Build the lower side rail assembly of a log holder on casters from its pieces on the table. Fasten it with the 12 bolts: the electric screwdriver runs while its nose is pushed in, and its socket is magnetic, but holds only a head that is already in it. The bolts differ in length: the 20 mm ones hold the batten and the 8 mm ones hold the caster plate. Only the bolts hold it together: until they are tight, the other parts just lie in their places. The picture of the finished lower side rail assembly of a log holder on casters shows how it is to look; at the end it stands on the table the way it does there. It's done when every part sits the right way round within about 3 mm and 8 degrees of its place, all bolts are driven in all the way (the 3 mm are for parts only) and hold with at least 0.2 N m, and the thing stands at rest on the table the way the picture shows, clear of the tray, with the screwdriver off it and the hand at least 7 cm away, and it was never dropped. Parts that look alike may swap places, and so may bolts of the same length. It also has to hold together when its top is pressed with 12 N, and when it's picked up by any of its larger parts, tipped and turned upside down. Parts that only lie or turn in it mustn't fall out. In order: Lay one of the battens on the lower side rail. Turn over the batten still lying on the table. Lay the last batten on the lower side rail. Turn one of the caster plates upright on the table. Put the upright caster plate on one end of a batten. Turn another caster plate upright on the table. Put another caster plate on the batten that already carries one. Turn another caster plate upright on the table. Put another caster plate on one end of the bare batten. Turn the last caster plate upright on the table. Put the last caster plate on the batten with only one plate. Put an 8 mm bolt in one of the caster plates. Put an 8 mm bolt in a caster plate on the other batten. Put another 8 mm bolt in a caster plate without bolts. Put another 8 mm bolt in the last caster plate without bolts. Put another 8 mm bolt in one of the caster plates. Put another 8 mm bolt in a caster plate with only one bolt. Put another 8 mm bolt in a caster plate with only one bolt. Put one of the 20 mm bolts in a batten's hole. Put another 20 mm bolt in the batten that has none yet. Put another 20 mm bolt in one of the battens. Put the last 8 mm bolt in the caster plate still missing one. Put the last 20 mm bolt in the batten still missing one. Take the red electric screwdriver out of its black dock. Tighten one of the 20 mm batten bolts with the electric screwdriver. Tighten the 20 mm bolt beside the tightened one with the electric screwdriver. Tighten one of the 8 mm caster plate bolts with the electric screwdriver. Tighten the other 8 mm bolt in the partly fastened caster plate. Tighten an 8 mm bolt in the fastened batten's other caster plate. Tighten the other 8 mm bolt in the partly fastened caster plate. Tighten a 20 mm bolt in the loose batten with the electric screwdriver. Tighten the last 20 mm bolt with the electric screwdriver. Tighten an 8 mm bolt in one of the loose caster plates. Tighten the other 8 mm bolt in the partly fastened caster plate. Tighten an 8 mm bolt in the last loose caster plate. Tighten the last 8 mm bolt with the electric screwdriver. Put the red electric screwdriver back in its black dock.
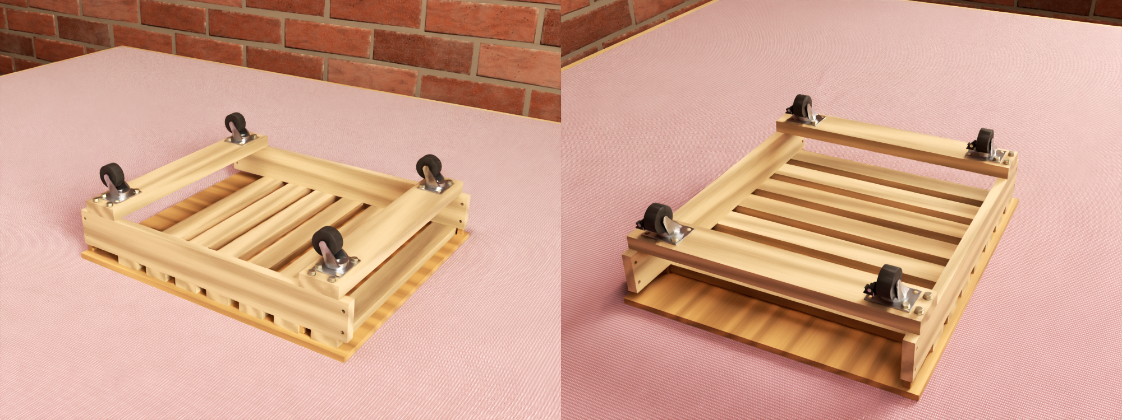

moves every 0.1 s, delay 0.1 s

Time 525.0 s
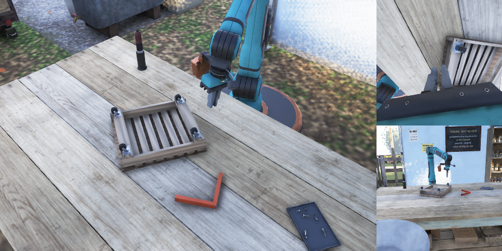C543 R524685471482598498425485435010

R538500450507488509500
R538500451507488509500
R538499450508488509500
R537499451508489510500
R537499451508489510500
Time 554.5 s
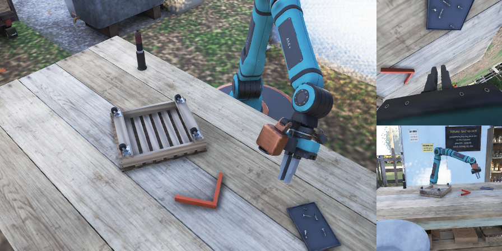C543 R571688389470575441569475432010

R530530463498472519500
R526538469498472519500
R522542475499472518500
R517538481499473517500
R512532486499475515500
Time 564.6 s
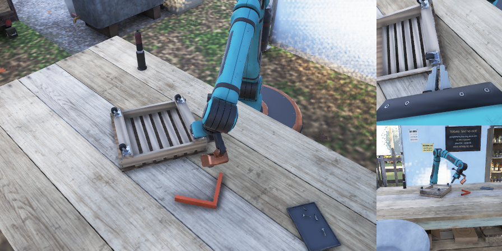C543 R512699451483583552595501530006

R500502502
hold
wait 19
R500499502
R499500504
R499501506
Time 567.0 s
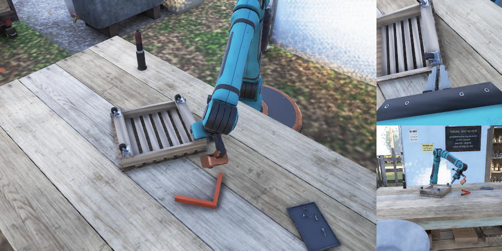C543 R512700452482583552595501530006

R498501506
R499500504
R499500503
R500500502
hold
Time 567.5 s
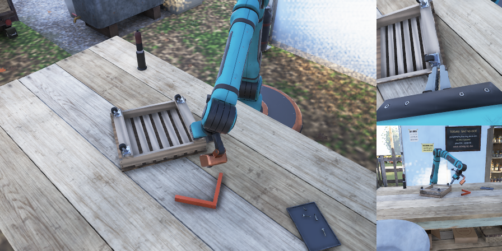C543 R512701453482583553595501530006

R500500501
hold
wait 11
R500500501
hold
R499501501
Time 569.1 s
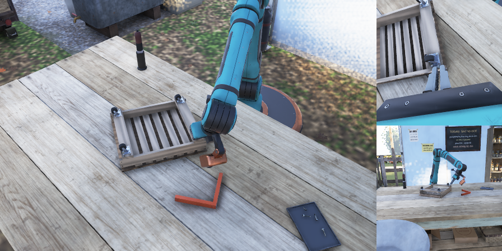C543 R512701453482583552595501530006

R500501501
R500501502
R500501501
hold
R500500501
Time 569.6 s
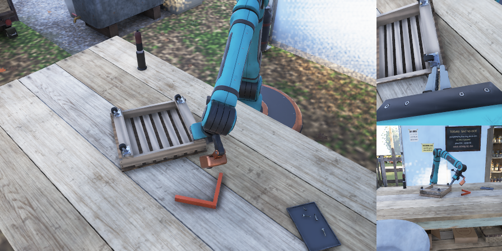C543 R512702453482583552595501530006

R500500502
R500501502
hold
R500500501
hold
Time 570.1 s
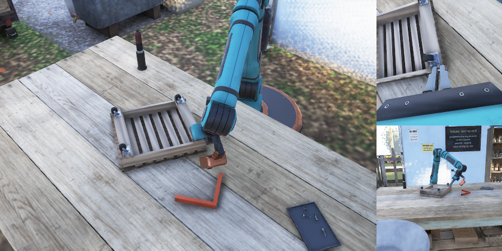C543 R512703454482583552595501530006

hold
R500499501
hold
hold
hold
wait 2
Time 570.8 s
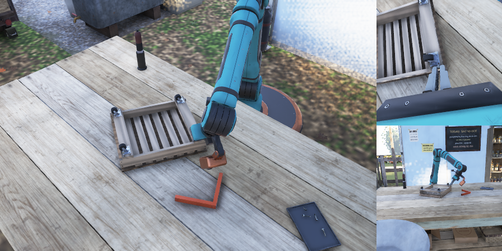C543 R512703453482583552595501530006

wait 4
R500499501
R500500501
R500501502
R500502502500500500505
hold
hold
